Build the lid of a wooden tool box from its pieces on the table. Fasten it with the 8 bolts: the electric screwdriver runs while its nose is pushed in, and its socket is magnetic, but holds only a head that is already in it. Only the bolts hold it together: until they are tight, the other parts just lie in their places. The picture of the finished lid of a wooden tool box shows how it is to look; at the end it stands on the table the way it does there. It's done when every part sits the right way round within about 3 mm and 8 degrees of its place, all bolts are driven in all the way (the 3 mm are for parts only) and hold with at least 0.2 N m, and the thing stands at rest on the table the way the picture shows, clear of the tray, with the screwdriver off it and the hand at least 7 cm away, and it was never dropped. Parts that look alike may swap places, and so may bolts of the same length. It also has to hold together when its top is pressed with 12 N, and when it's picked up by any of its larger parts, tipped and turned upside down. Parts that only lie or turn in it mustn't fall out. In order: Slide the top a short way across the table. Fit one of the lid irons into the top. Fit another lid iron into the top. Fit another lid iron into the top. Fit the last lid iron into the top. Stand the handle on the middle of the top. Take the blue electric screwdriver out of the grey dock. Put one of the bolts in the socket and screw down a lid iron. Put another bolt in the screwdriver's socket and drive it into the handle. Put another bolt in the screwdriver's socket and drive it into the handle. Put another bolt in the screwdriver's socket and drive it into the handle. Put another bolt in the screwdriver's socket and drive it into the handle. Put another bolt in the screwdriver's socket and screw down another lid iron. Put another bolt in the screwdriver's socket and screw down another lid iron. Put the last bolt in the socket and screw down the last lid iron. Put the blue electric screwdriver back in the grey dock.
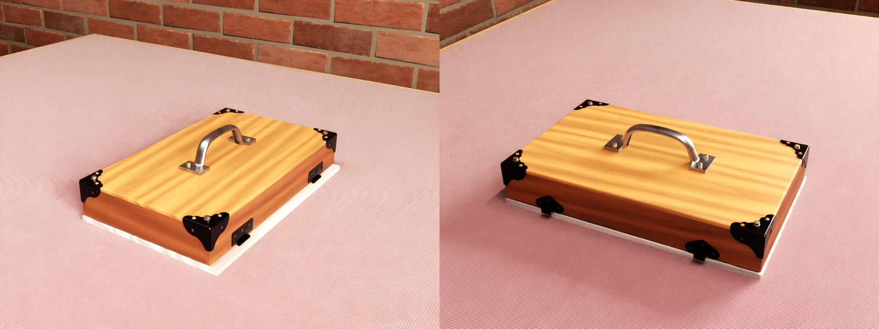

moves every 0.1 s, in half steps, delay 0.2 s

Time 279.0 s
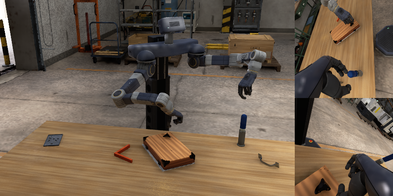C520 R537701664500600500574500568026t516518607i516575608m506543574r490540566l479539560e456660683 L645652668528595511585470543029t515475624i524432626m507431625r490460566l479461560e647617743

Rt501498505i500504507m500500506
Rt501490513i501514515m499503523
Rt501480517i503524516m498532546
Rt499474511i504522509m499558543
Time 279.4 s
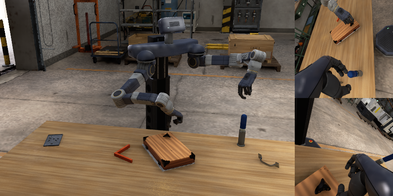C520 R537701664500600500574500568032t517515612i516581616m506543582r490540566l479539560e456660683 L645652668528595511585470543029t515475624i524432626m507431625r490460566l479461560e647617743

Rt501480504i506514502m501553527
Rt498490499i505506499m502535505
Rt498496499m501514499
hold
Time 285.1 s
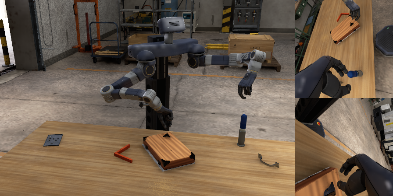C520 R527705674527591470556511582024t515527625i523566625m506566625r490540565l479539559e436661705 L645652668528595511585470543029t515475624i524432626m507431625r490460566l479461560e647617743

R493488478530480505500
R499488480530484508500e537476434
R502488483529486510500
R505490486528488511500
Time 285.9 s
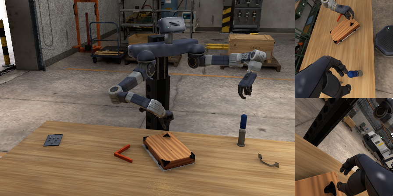C520 R526700668518597516538478590025t515526625i523567625m506566625r490540566l479539559e452654682 L645652668528595511585470543029t515475624i524432626m507431625r490460566l479461560e647617743

R506496500512496508500
R503498500507498507500
R503498500504500504500
hold
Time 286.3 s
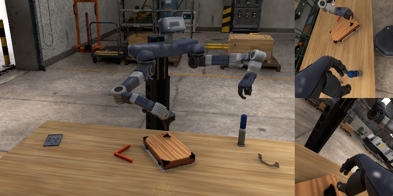C520 R527700667512596526538472588025t515526625i523567625m506566625r490540566l479539559e457652678 L645652668528595511585470543029t515475624i524432626m507431625r490460566l479461560e647617743

hold
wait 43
R499504499500496500500
R500512494500490500500
R501520493499486499500
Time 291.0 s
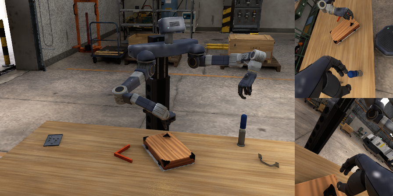C520 R527700667511596527537471588025t515526625i523567625m506566625r490540566l479539559e458652677 L645652668528595511585470543029t515475624i524432626m507431625r490460566l479461560e647617743

R501524490499482499500
R501524490500482500500
R502522491499484501500
R501522493497488500500
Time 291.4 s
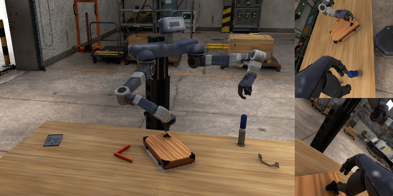C520 R527704664509596527527471592025t515526625i523567625m506566625r490540566l479539559e464653674 L645652668528595511585470543029t515475624i524432626m507431625r490460566l479461560e647617743

R500522497499490499500e522498490
R499522499
R500520500
R499518501
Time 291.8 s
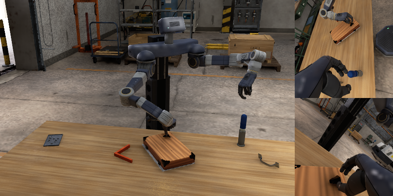C520 R528709663506596528519472594025t515526625i523567625m506566625r490540566l479539559e469653672 L645652668528595510585470543029t515475624i524432626m507431625r490460566l479461560e647617743

R499514501
R500508503
hold
hold
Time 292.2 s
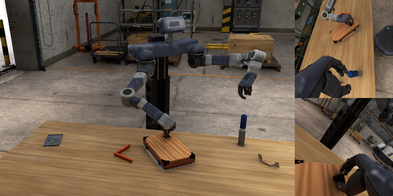C520 R527713662506596528519472594024t515527625i523567625m506566625r490540566l479539559e469655673 L645652668528595511585470543029t515475624i524432626m507431625r490460566l479461560e647617743

R500502503
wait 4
Rt500499500
hold
hold
hold
Rt500505500i500495500m500495500
hold
Ri500495500m500495500
Rt500504500i500495500m500495500
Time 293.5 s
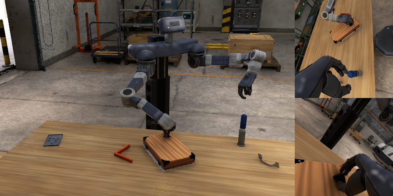C520 R527713663506596527519472594017t515530624i523563626m506563625r490540566l479539559e469655673 L645652668528595511585470543029t515475624i524432626m507431625r490460566l479461560e647617743

Rt500501500i500499500m500499500
Rt501509497i499496498m500496498r500500499l500500499
Rt501517494i499493497m500493496r500500497l501500497
Rt502520493i499491497m500491496
Rt502517494m500490495r500500497
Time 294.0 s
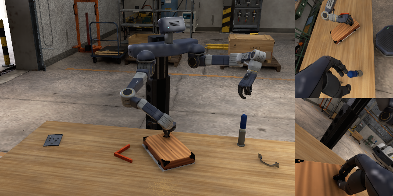C520 R527713663506596527519472594013t515533624i523561625m506562625r490540565l479539558e469655673 L645652668528595511585470543029t515475624i524432626m507431625r490460566l479461560e647617743

Rt501511496m500492497r500500497l500500497
Ri499496498m500493497
R500502503t500506498i499497499m500494498r500500497
Rt500505499i499498499m500495498r499500497l500501498
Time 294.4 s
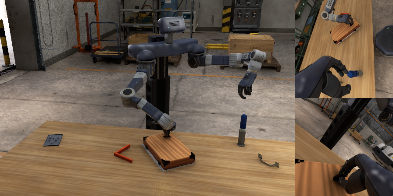C520 R527713663507596527519472594004t516539622i524557624m506561625r491540561l479539554e469655673 L645652668528595511585470543029t515475624i524432626m507431625r490460566l479461560e647617743

Rt500503499m500496498
Rr500501498l500501498
Rt500502500i500498500
Rm500496499r500501499l500501499
Rt500501500r499501499l500501499
Rm500497499
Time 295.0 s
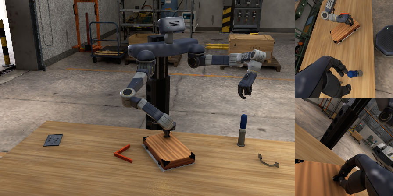C520 R527713662507596527519472594005t516539622i524558625m506561625r490541557l478541551e469655673 L645652668528595510585470543029t515475624i524432626m507431625r490460566l479461560e647617743

Ri499499499r500501499l500501499
R500502503r500501499
R500500503
R500498503r500501499
R499494504
R499492504
R500490503
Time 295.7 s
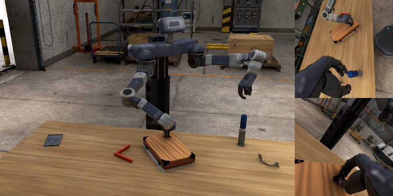C520 R527713663506596527519472594006t516538622i523558624m506560625r490543556l478542551e469655673 L645652668528595511585470543029t515475624i524432626m507431625r490460566l479461560e647617743

R500488503
R499488501
R499492501
hold
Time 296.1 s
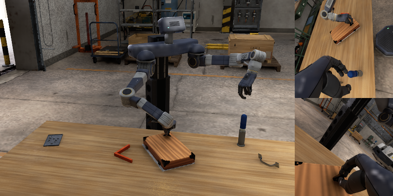C520 R527711663506596527519472594005t516538623i523558624m506559624r490543556l478542551e468654673 L645652668528595511585470543029t515475624i524432626m507431625r490460566l479461560e647617743

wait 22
R500498503499500501500
R502496510493504502500
R505494518483508504500
R506494527475512504500e461488514
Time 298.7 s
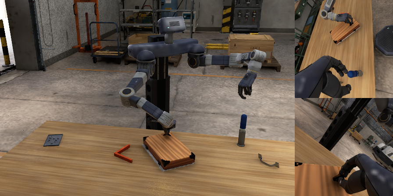C520 R528710663506596527519473594005t516538623i523558624m506559624r490543556l478542551e467654673 L645652668528595511585470543029t515475624i524432626m507431625r490460566l479461560e647617743

R507492531471516506500
R509492535468518506500
R509492535468516506500
R509492535469516505500
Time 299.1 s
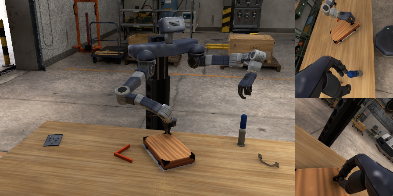C520 R529709668503600507530492595005t516538623i523558624m506559624r490543556l478542551e458652677 L645652668528595511585470543029t515475624i524432626m507431625r490460566l479461560e647617743

R510494533469516505500
R514496539469514507500e489480501
R515500543469510510500
R516508539474504509500
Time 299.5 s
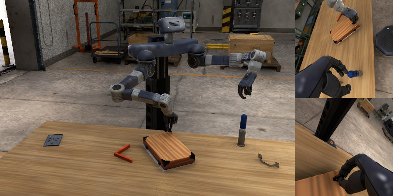C520 R531708674498598482541517590005t516538623i523558624m506559624r490543556l478542551e452648680 L645652668528595511585470543029t515475624i524432626m507431625r490460566l479461560e647617743

R513518530482502505500
R505526518490500502500
R500528506
R499518499500500500500
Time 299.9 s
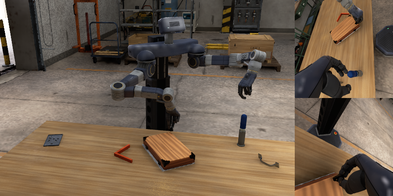C520 R534711680492594466542534584005t516538623i523558624m506559624r490543556l478542551e454648678 L645652668528595511585470543029t515475624i524432626m507431625r490460566l479461560e647617743

R496508496
R495504493
R495504493
R497506497
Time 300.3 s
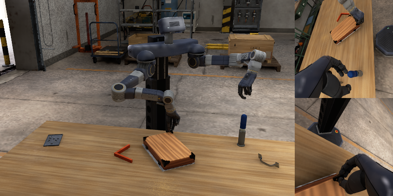C520 R533714680492594466542535584005t516538623i523558624m506559624r490543556l478542551e454649678 L645652668528595511585470543029t515475624i524432626m507431625r490460566l479461560e647617743

R497508500
R497510500
R499510501
R497508503
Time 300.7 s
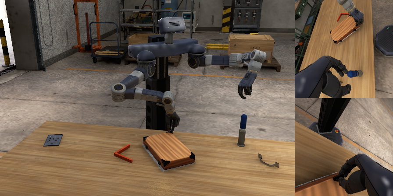C520 R533716679492594466542534584005t516539622i523558624m506560624r490543556l478542551e454650679 L645652668528595510585470543029t515475624i524432626m507431625r490460566l479461560e647617743

Rt499500500r500500501l501500501
Rm500499500
Rr500500502l501499502
Rt500501500
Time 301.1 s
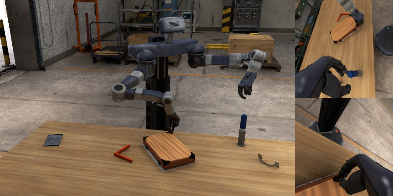C520 R533716679492593465542535584006t516537623i523557624m506559624r490543557l479542551e454650679 L645652668528595510585470543029t515475624i524432626m507431625r490460566l479461560e647617743

hold
Rt500500501i500501501m500500499r500499501l500500501
Rt500497501i501503501m500502500r500500503l500500503
R499504499t500492502i501507501m500506501r500498506l500499503
R499500499t500494501i501504500m500503501r500499503l501497504
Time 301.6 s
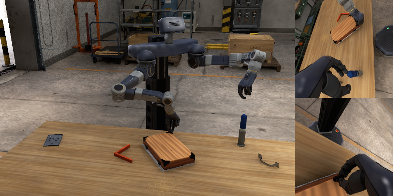C520 R533716680492593465542535584007t515537623i523559625m506559624r490542559l479541553e454650679 L645652668528595510585470543029t515475624i524432626m507431625r490460566l479461560e647617743

R499492499t500486502i500508501m500507501r500500502l501498503
R499480501t500491500r500500502l500499503e500486494
R500470503t500495500
R500466503i500501500r500500502
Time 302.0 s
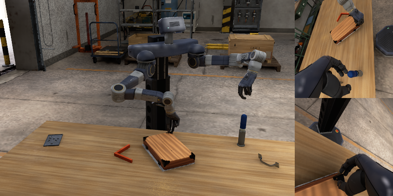C520 R533715679492594466542535584026t515526625i524567626m506567625r490541563l479538558e454649678 L645652668528595511585470543029t515475624i524432626m507431625r490460566l479461560e647617743

R500468503r500500502l500501501
R499472501r500499501
R499482501r500499501
hold
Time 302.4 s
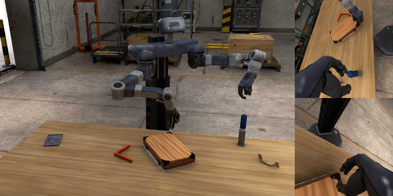C520 R533708679492594466542535584028t515525624i524568626m506568625r490541566l479539559e454646678 L645652668528595511585470543029t515475624i524432626m507431625r490460566l479461560e647617743

hold
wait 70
B500501499
B502505493
B505513481
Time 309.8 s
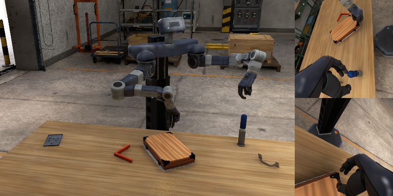C520 R533707679492594466542534584028t515525624i524568626m506568625r490540566l479539559e454645678 L645652668528595511585470543029t515475624i524432626m507431625r490460566l479461560e647617743

B509522469
B513530457
B517537447
B520544439
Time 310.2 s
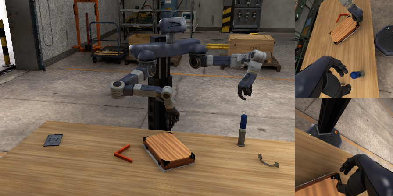C520 R533707680490594466548534581028t515525624i524568626m506568625r490540566l479539559e455645685 L644651661529595508588470537029t515475624i524432626m507431625r490460566l479461560e652617734

B522548432
B523550427
B524552425
B525553424
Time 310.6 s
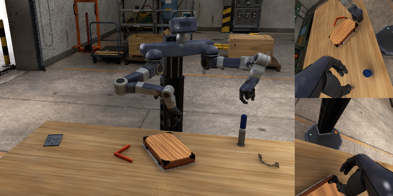C520 R536707682483594469562535570028t515525624i524568626m506568625r490540566l479539559e459645704 L641652642530595503593470519029t515475624i524432626m507431625r490460566l479461560e663617711

B524552425
B523549429
B521545436
B518540443
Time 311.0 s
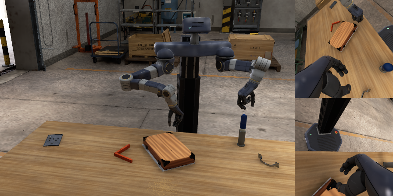C520 R539707685477594474577535554028t515525624i524568626m506568625r490540566l479539559e469645723 L632652622530595496595470497029t515475624i524432626m507431625r490460566l479461560e669617684

B514533452
B511526463
B508518475
B504509487
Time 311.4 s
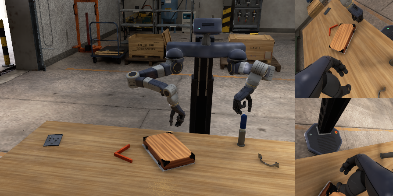C520 R541707686472594478584535541028t515525624i524568626m506568625r490540566l479539559e477645734 L623652608529595491594470482029t515475624i524432626m507431625r490460566l479461560e669617666

hold
hold
hold
hold
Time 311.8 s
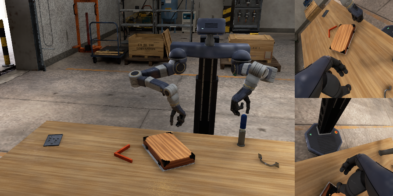C520 R541707686472594479586535538028t515525624i524568626m506568625r490540566l479539559e479645736 L621652606528595490593470479029t515475624i524432626m507431625r490460566l479461560e669617663

hold
hold
hold
hold
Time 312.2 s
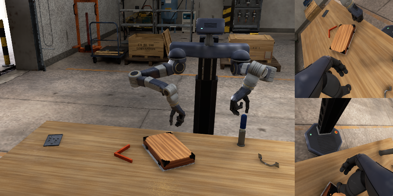C520 R541707686472594479586534538028t515525624i524568626m506568625r490540566l479539559e479645735 L620652606528595490593470479029t515475624i524432626m507431625r490460566l479461560e669617663

hold
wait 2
Lt500503501i500496501m500499501
Lt500513502i500484502m499490502r500503509l500500502
Lt500526501i498475501m499478502r499495534l500501523
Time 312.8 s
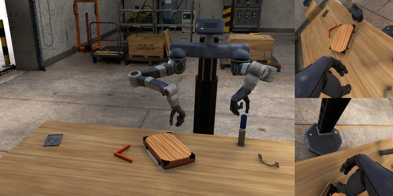C520 R541707686472594479586534538028t515525624i524568626m506568625r490540566l479539559e479645735 L620652606528595490593470479032t515477625i524429626m507431626r490460566l479461560e669617663

Lt500532498i497469498m498468500r496464553l497481544
Lt500525497m498476499r498436544l493446542
Li499488497m498483498l492439521
Lr500465502
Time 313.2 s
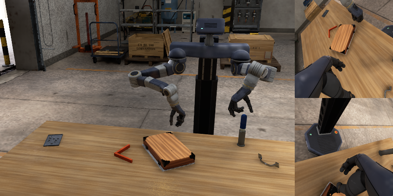C520 R541707686472594479586534538028t515525624i524568626m506568625r490540566l479539559e479645735 L620652606529595490593470479093t515507624i521398625m505401627r488430620l476443604e669617663

Lm500496499r500486498l499480494
Ll500491496
hold
hold
